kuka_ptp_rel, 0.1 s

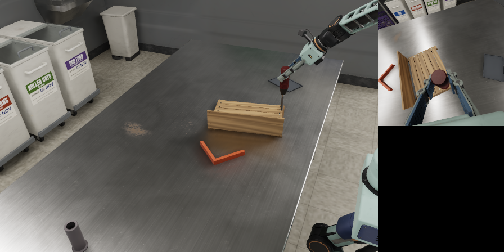R joints 87 37 33 95 26 35 -82, 445 -463 197, 63 0 -78, 1 -100 1, 36. Torso joints 307. Base. Camera 193 787 859, 41 -69 -59, -88 -46 -6

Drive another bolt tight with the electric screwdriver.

PTP_REL {A1 0.01, A2 0.04, A3 -0.01, A4 -0.05, A5 -0.01, A6 0.04, A7 -0.01}
GRIP(0.0)
